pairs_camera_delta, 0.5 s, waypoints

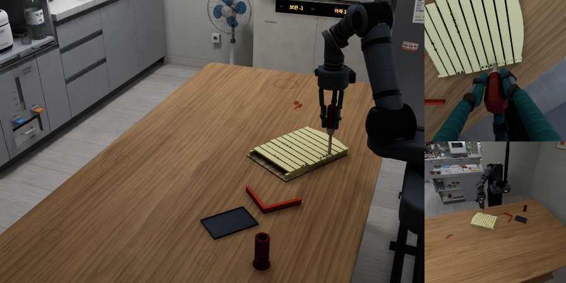R 409 -64 1710, 7 89 46, 43 -44 79, 32. Base. Camera 945, -2 -87 -49

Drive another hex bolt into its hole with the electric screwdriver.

position x=-11 y=-8 z=+17 rotation rx=-8.0 ry=+2.8 rz=-4.8 grip=-13 | base forward=+0 left=+0 turn_left=+0.0
